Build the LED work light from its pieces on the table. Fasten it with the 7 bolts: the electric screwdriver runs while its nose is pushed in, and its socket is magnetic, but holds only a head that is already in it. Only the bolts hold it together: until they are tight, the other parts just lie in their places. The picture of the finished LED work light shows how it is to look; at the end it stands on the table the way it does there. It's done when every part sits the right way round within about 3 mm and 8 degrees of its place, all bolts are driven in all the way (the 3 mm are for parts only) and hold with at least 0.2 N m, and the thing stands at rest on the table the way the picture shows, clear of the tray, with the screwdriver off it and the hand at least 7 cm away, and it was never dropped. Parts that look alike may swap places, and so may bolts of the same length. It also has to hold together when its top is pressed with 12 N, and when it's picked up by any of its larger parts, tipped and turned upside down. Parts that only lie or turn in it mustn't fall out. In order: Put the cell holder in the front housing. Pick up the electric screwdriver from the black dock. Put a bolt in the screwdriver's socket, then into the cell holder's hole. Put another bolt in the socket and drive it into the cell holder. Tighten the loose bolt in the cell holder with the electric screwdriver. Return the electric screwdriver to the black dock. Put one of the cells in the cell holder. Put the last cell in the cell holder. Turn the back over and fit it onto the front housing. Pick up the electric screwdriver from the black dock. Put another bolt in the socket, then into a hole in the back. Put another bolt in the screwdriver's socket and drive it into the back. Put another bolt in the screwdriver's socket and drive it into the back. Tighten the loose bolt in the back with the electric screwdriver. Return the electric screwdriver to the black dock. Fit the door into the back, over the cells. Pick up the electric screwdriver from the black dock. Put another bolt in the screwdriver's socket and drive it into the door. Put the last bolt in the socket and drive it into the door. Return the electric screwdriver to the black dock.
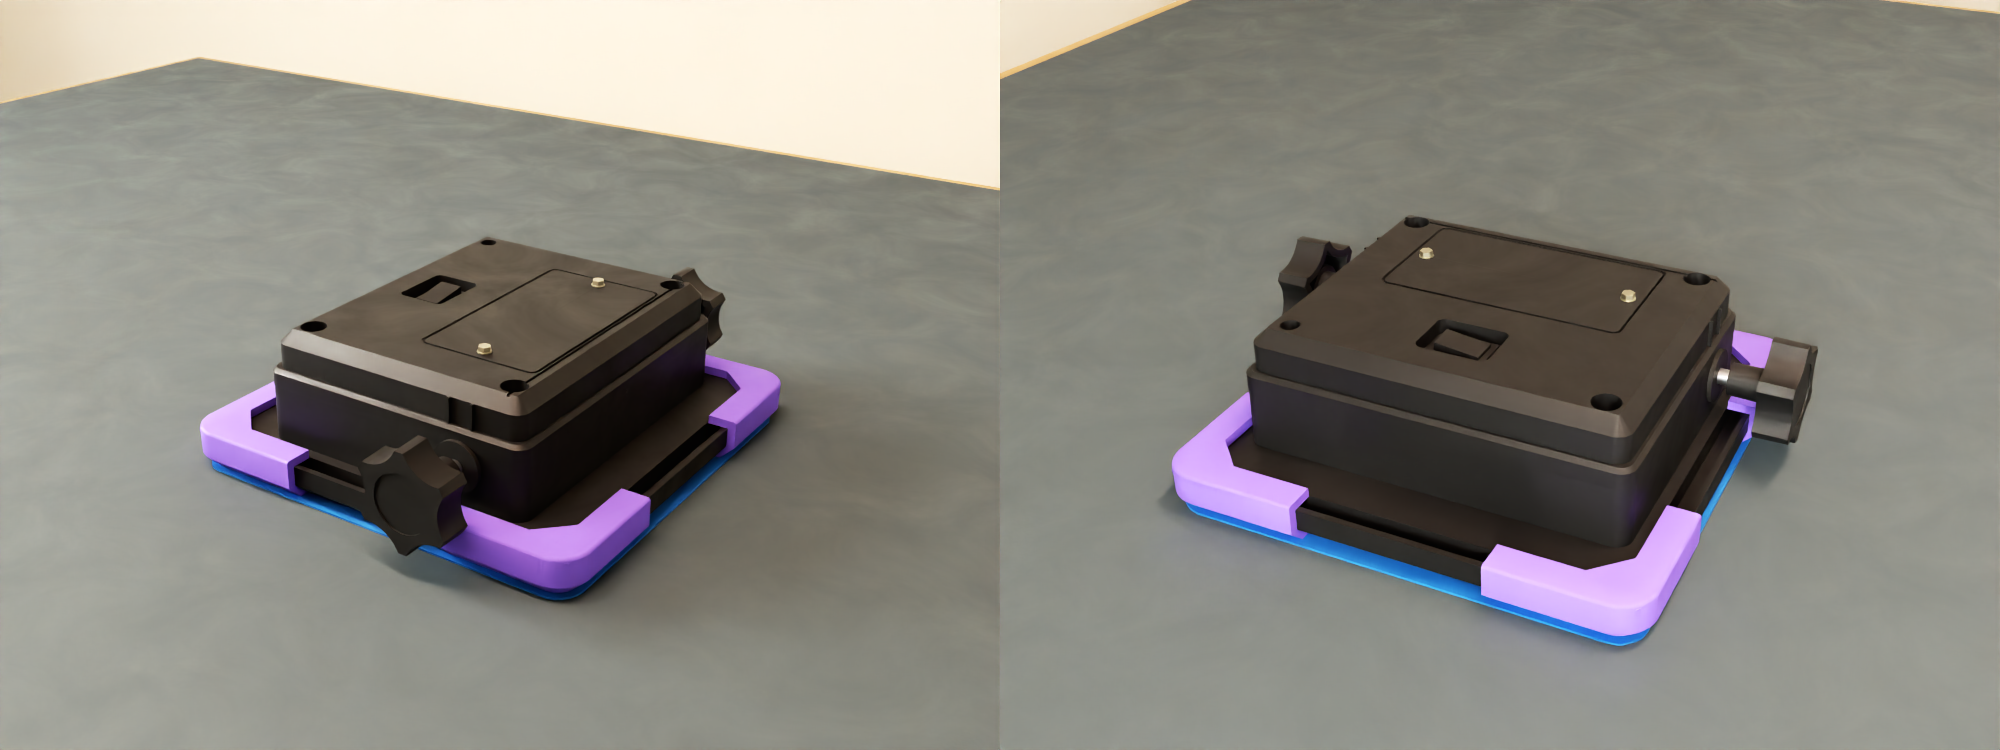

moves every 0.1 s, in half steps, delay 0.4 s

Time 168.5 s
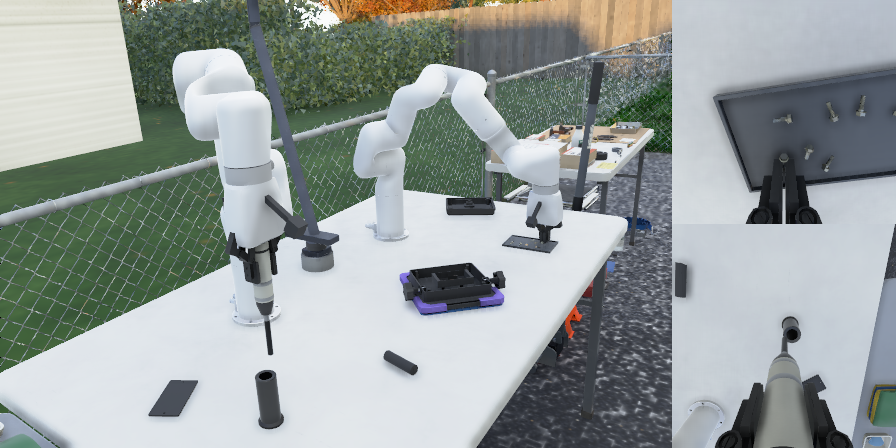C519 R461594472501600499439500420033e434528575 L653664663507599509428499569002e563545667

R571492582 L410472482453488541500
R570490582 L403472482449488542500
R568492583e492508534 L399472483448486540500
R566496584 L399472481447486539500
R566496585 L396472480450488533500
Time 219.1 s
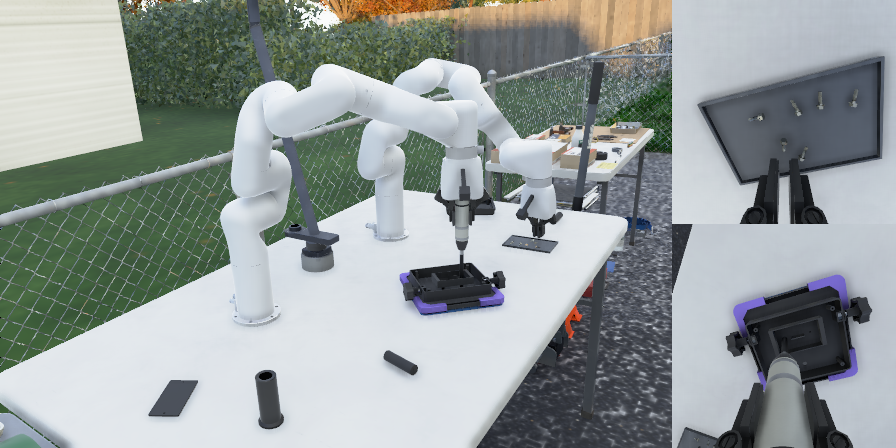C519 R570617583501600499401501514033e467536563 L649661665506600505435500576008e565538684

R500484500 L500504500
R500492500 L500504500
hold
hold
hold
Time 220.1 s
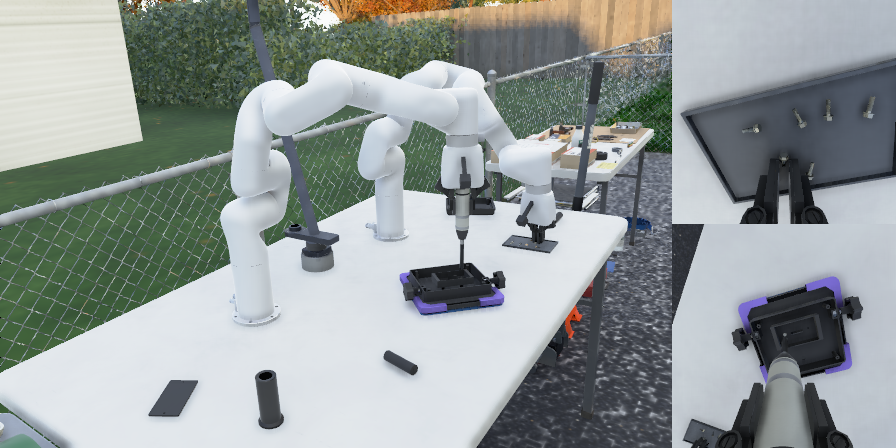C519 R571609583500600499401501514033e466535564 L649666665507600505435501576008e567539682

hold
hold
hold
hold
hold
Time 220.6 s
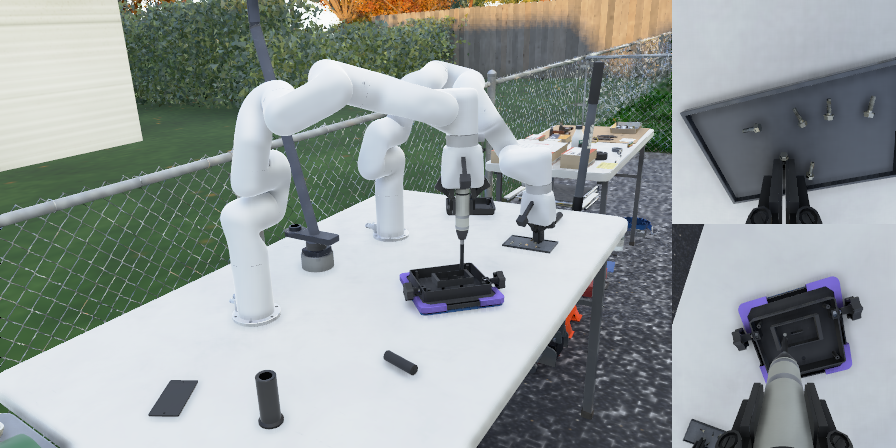C519 R571609583500600499401501514033e466535564 L650666665507600505435500576002e567539682

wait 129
R499498503 L497502499
R501496508500496500500 L497498499
R501492521500490500500 L496488499
R499486536500482500500 L494476500497500503500
R497482549498476501500 L484466495489500512500
R497480560498470501500 L463466491482502523500
R496478569500466500500 L442468485473504534500
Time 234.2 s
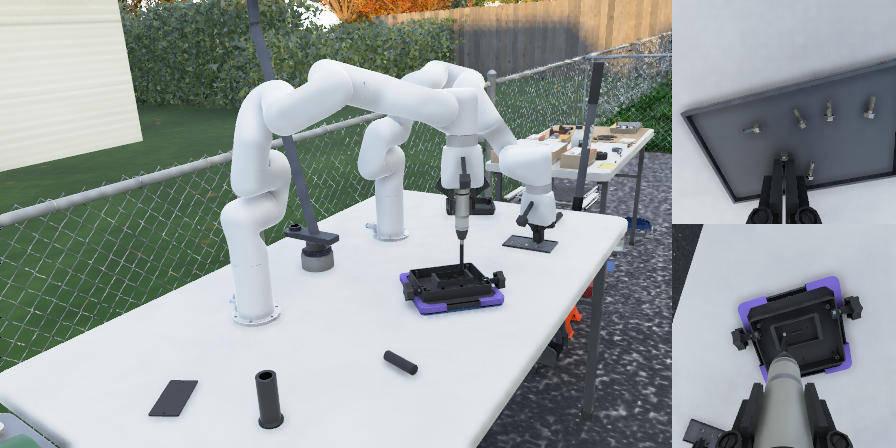C519 R571609584500600499401501513033e466535564 L649666665507600505435500576002e567539682

R496474571500466500500 L425472483465506546500
R498474570500466500500 L413474478459508554500
R497478573500464500500 L403470475456508557500
R496478571500466500500 L398472473456508557500
R496478569500466500500 L393474475458506556500
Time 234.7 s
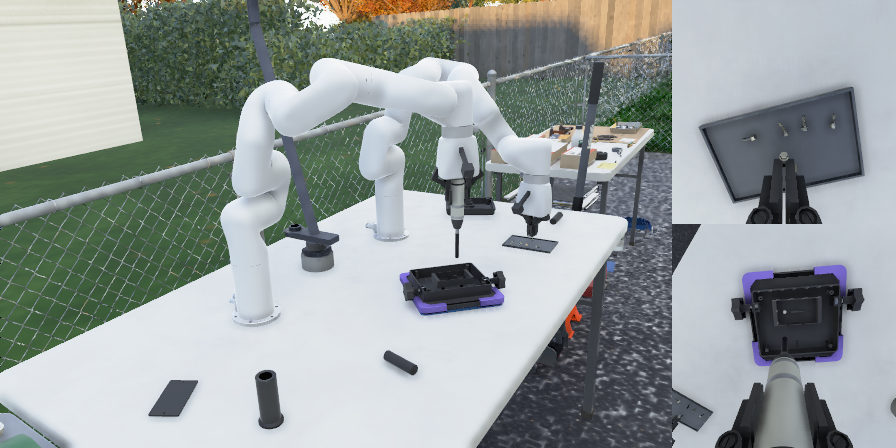C519 R570606597500600499400500491033e468536566 L642658664493600494436500577002e564536689

R494478571500466500500 L389476476461506555500
R496480569499466498500e526514508 L389476478465506552500
R497482568500466500500 L387480478469506546500
R497482573502464499500 L383482478473504540500
R496484571502466499500 L389484476477504533500
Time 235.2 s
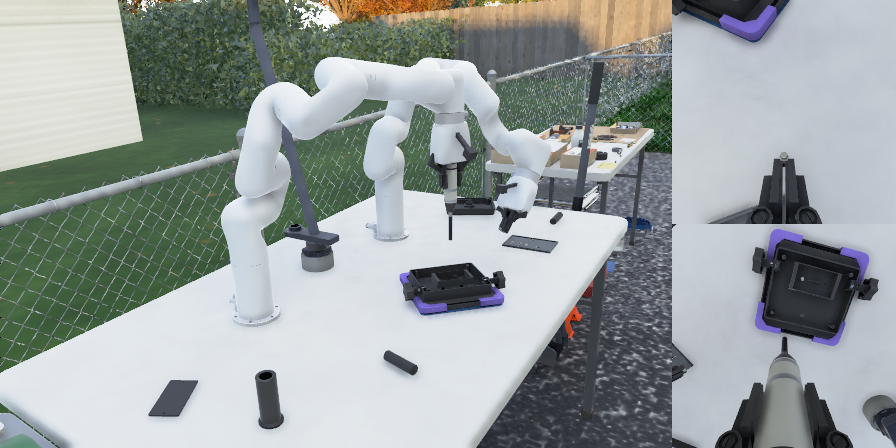C519 R569600615501600499408500461033e472538569 L617652658449577463441500581002e567536693

R498490570500466500500 L387490477480504530500
R497498562498470501500 L400494478487504523500
R497498554500476500500 L413498480491502518500
R498500539502482499500 L442500485493500511500
R499502523500490500500 L464504493496500508500
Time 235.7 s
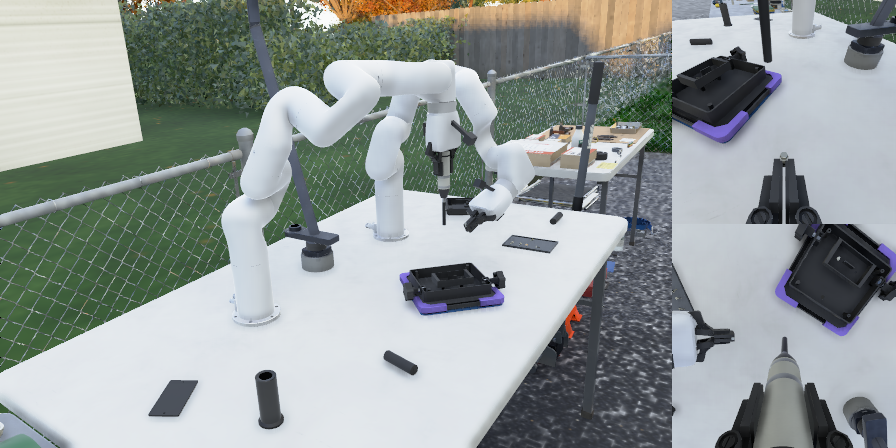C519 R568595633502600500424501434033e479542573 L588646652424543450445500583002e570537694

R501498508499496498500 L487502498497500503500
R497498505
hold
hold
hold
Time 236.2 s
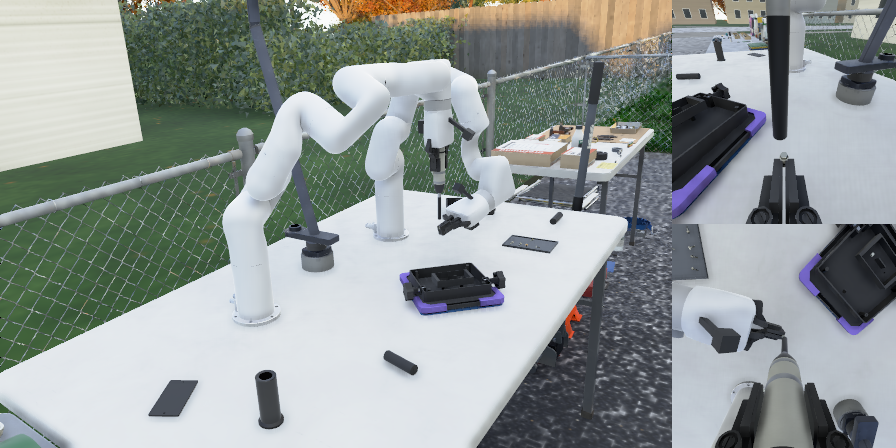C519 R567596645501600499439500421033e484547579 L570646647419527448446500584002e569537693

R500496500
hold
hold
hold
hold
hold
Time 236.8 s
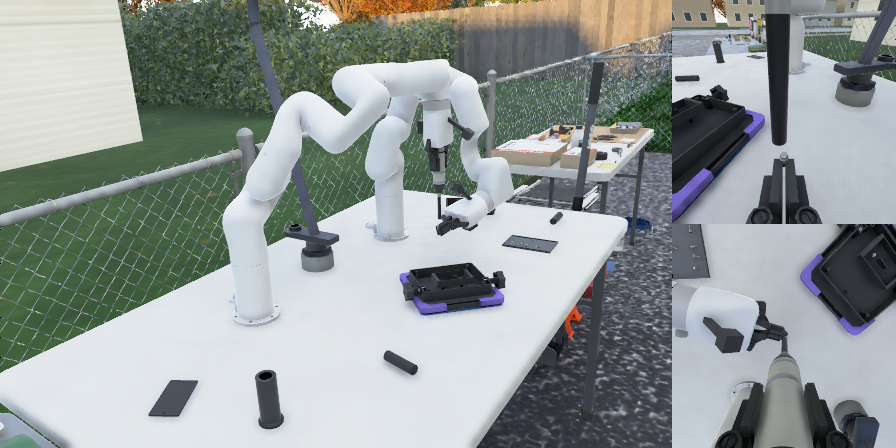C519 R567596646502600499439501421033e484546579 L569646647419526448446500584002e569537693

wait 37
R500500500
R498504501
R496508499
R494512500
R494514502
R496514501
R500510500
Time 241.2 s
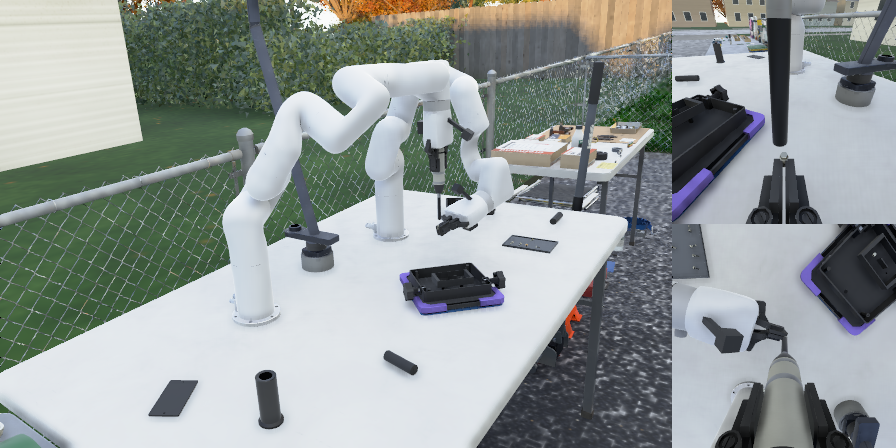C519 R567597646502600499439501421033e484546579 L569646647419526448446500584002e569537693

R500504500
R498504501
R499502498
R502500499
hold
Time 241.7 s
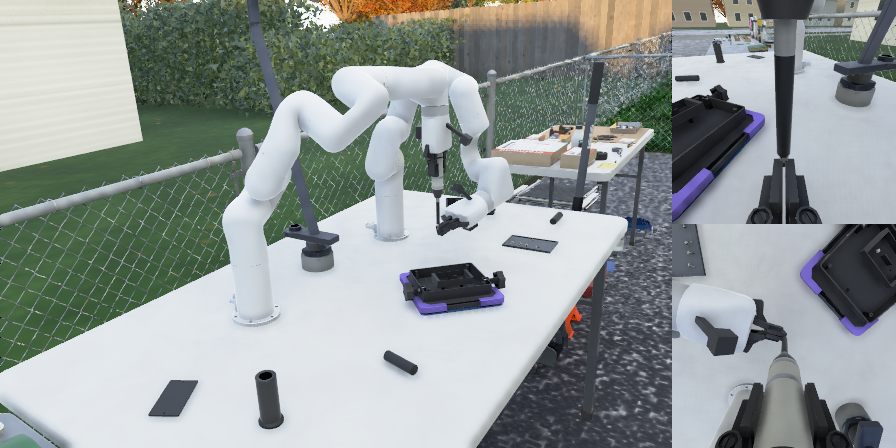C519 R566600646502600499439501421033e483546578 L569646647419526448446500584002e569537693

hold
hold
hold
hold
hold
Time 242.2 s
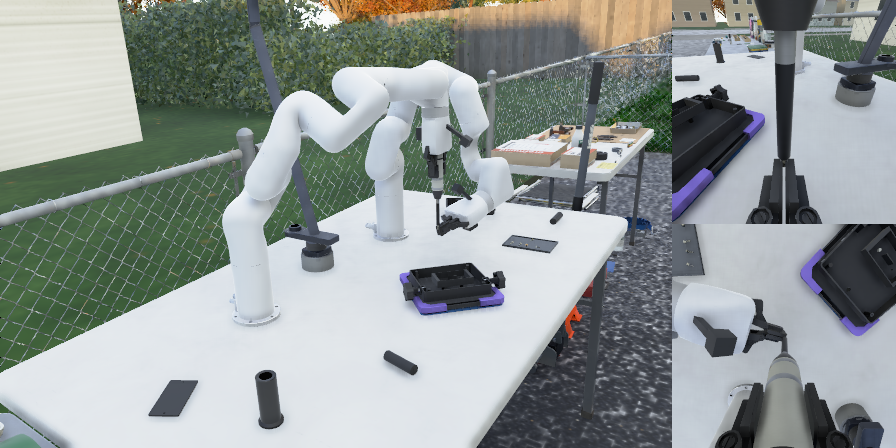C519 R566601646502600499439501421033e483546578 L569646647419527448446500584002e569537693

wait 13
R500500500500518500500
R500500500500542500500
R500500500500558500500
R500498500500564500500
R500496500500566500500
R500496500500568500500e500500506
R501496502500568500500
R501496502500570500500
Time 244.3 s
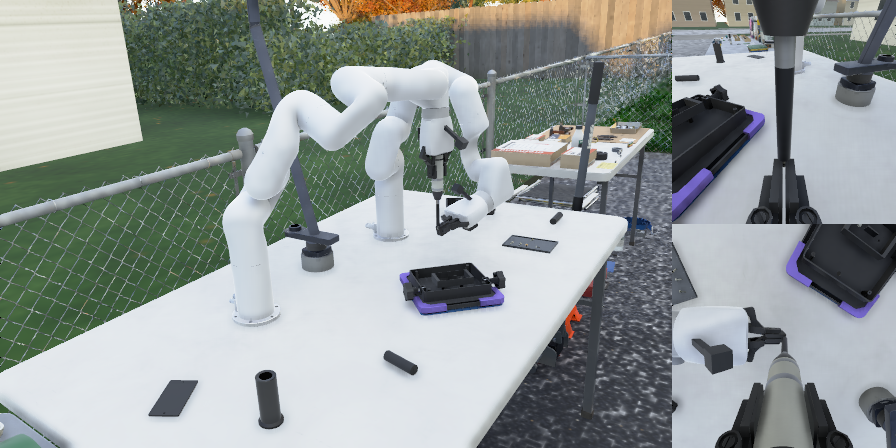C519 R566601646501600499418501443033e483545579 L569646647419526448446500584002e569537693

R500496500500572500500
R500498500500570500500
R500498500500536500500
R500498500500494500500
R499498498500478500500
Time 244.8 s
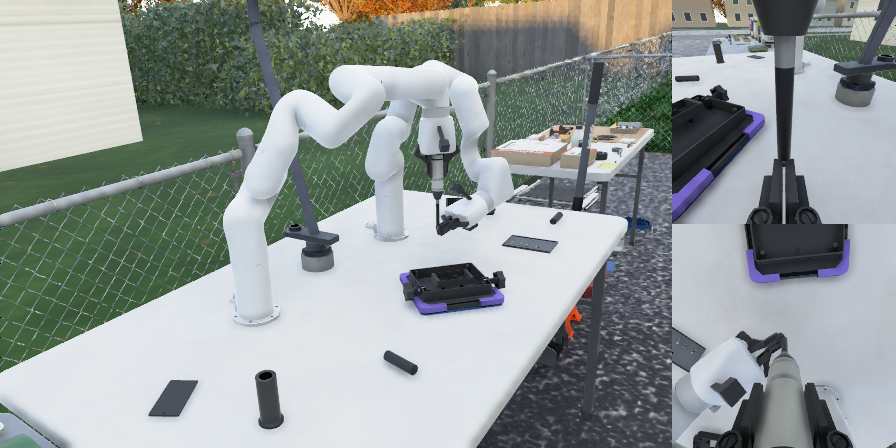C519 R566601646501600498400501502033e482545581 L569646647418526448447500584002e569537693

R499498498500486500500
hold
R500496500498498501500
hold
hold
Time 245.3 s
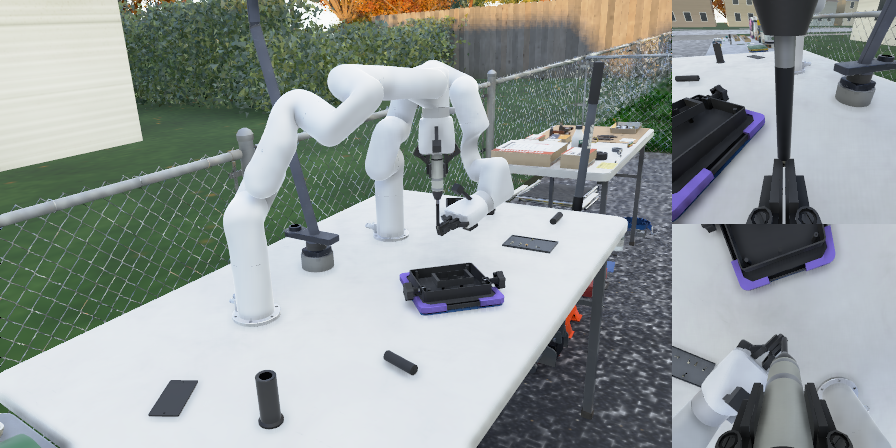C519 R566601646501600499401501516033e481544582 L569646647419526448446500584002e569537693

hold
R500496500
hold
hold
hold
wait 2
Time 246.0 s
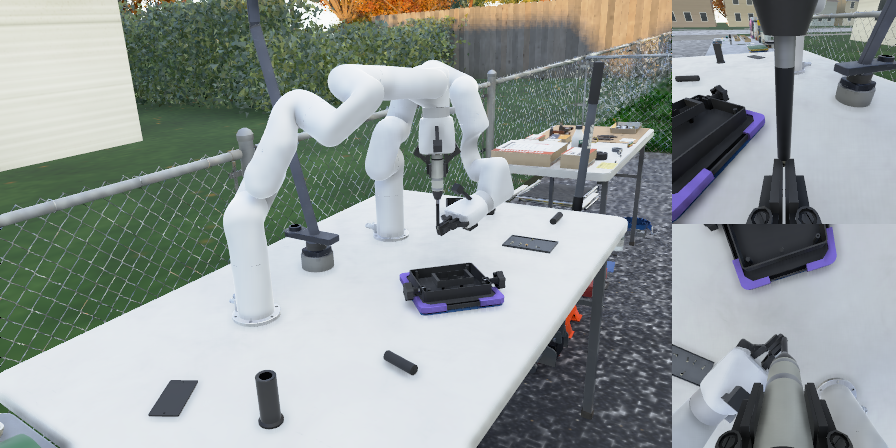C519 R566601646501600498401501515033e481544582 L569646647419526448446500584002e569537693

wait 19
L500502500500500500505
hold
hold
hold
L500500500502500499496
R500498500
R499492498
R498484494
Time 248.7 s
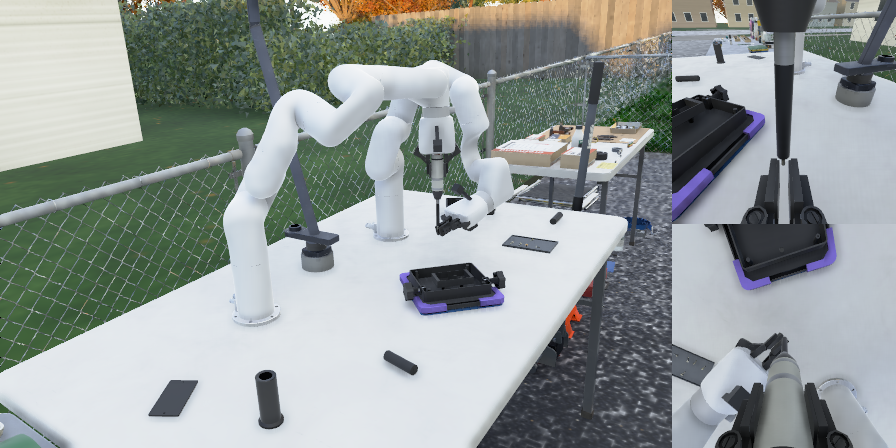C519 R566600646501600498401501515033e481545582 L569646647419526448446500584012e569537693

R497478486
R496476468502500499500
R492480446
R490492419
R489504403
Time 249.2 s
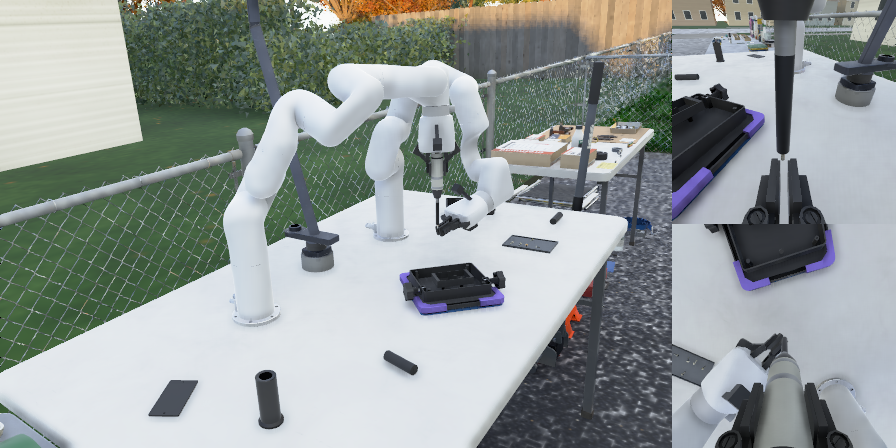C519 R566599645500600498401501515033e481544582 L569646647419527449446499584006e569537693

R487512392
R488516388
R487520392
R485526391
R486526387
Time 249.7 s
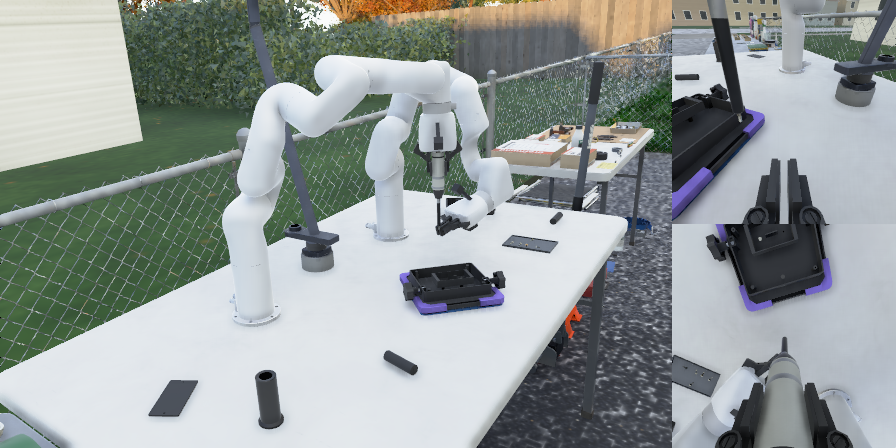C519 R564597630501600499401501514033e472538576 L569646647419527448446499584006e569537693

R485524391
R486524401
R487526416
R491528440
R494524464
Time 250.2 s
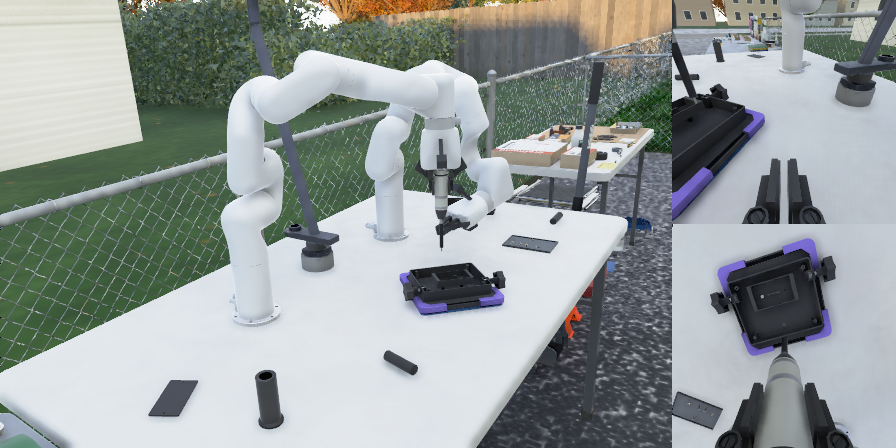C519 R561603601501600499401501514033e458532573 L569646647419527448446499584006e569537693

R497520484500500500500
R500518494
R502510499
R500506500
hold
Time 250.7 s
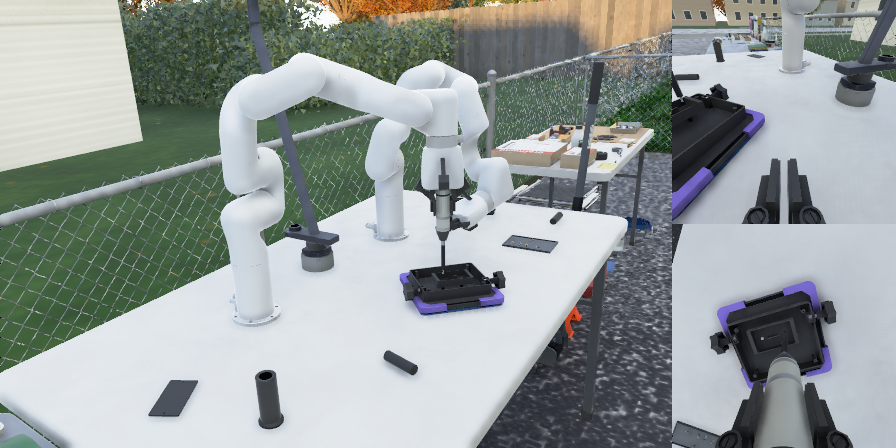C519 R558610583500600499401501515033e453530573 L569646647419527448446499584006e569537693

hold
hold
hold
hold
hold
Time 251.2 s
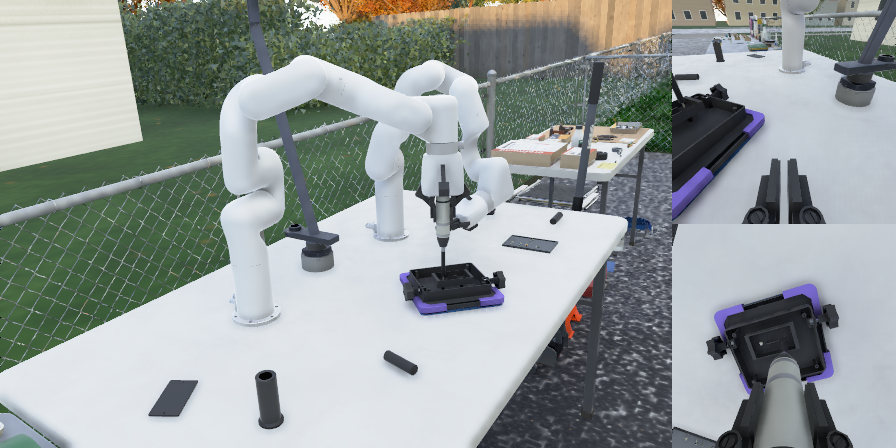C519 R558613582501600499401501515033e453530572 L569646647419527448446499584006e569537693

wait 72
R500500500
R500504500
R501508502
R499510503
R499506503
R500504500
R500500500
R500500500
hold
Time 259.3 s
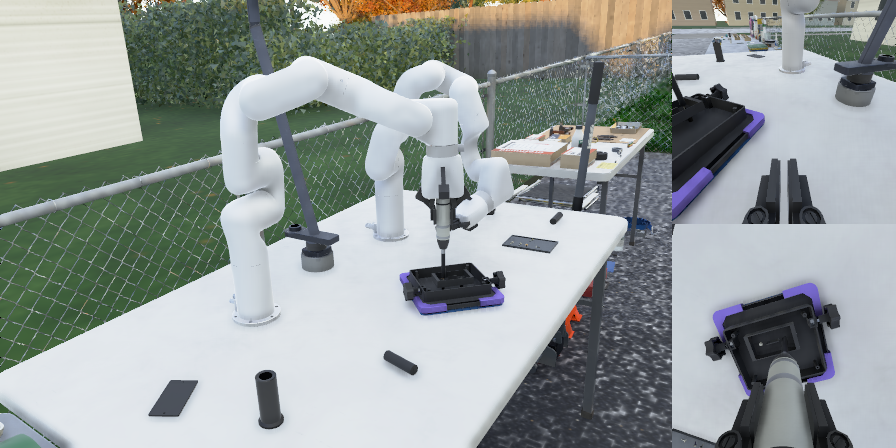C519 R558615582500600499401501515033e454531572 L569646647419527448446499584006e569537693

hold
hold
hold
hold
hold
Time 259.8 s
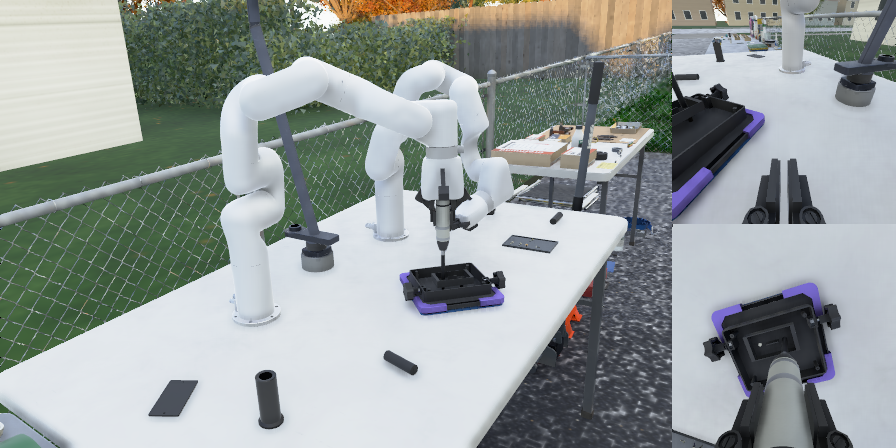C519 R558615582501600499401501515033e454531572 L569646647419527448446499584006e569537693

hold
hold
hold
hold
hold
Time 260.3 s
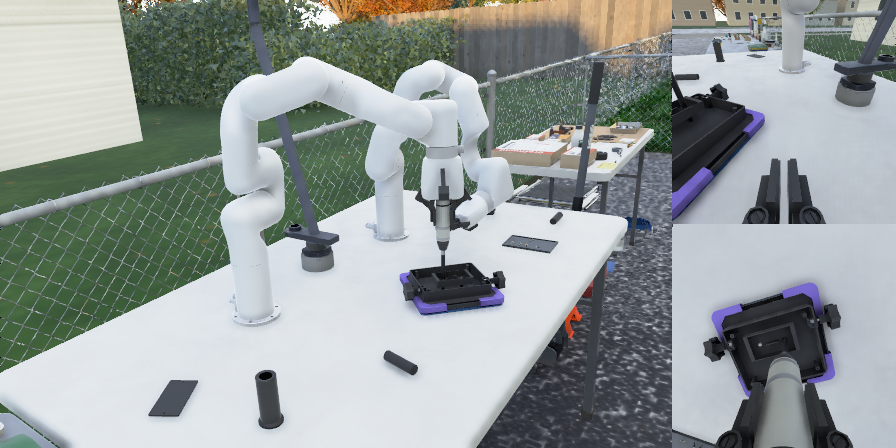C519 R558615582501600499401501515033e454531572 L569646647419527448446499584006e569537693

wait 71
R500500500 L503498501499500498500
R500502500 L507498502501496497500
R500504500 L518498509506490492507
R500504500 L531496517510484486500
R499504498 L548494524516476480516
R497506499 L561494530523468475500
R497510499 L569496536527464472518
R496512499 L570500538528464472500
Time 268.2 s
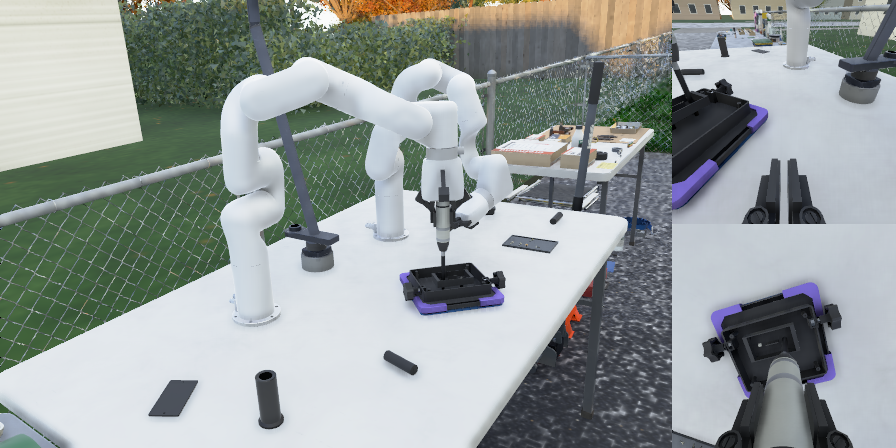C519 R558616582501600499401501515033e454531572 L572646648422531446443499582006e567536694

R496514499 L572502539531462473513
R496514499 L573504537534462476500
R497514499 L576506538537462477513
R497514499 L573508537538464481500
L569508536539462483514
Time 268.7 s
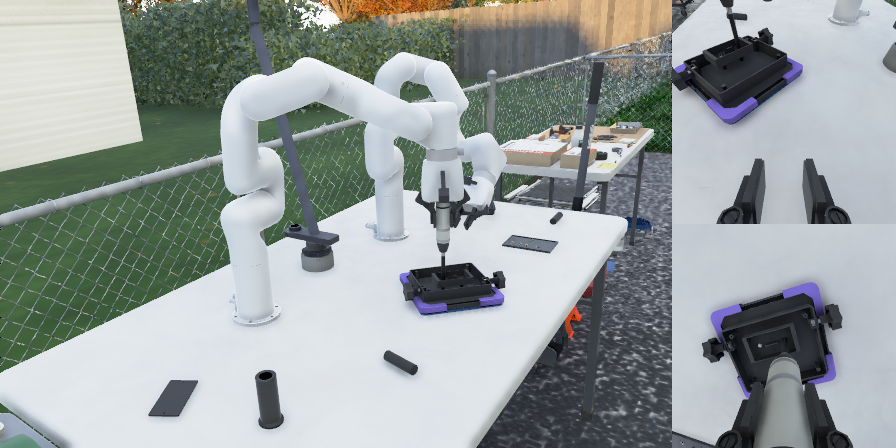C519 R558617582501600499401501515033e454531572 L588645657449559437421499562033e550530703

L569508536539462485500
L569510536540464487514
R498512501 L571510535541464491500
R497512499 L571508537542462492513
L570510538542462494500
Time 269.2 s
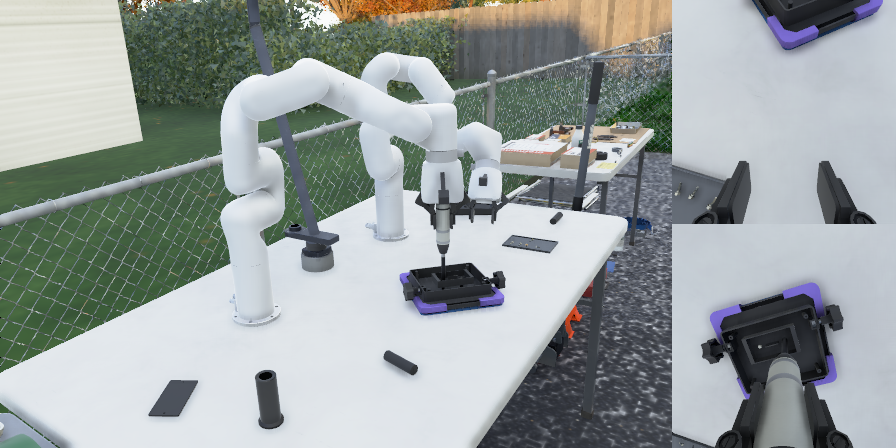C519 R558617582501600499401501515033e454531572 L606647667481584449405498531060e537528707

R496512501 L569512536540462499512
L570514534539460502500
L571514537530456503505
L571514537522454503500
R498512501 L573516541516450503500
